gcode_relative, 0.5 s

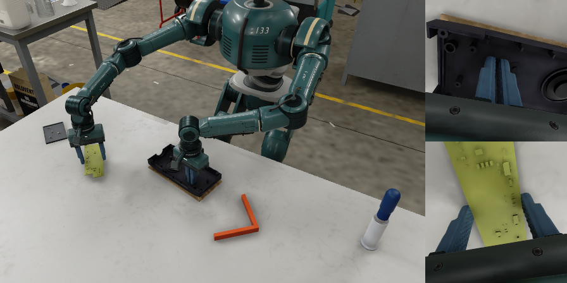R 617 -324 24, 6 7 -100, 74 -67 0, 61. L 526 29 24, 0 0 -100, -17 -99 0, 5. Base. Camera 1179 497 854, -66 -39 -64, -51 86 0

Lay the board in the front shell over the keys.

T1 G91 G1 X-9.3 Y26.5 Z44.5 A-0.7 B0.1 C2.5 S55.2
T2 G91 G1 X0.1 Y0.2 Z2.0 A0.0 B0.0 C0.0 S19.9
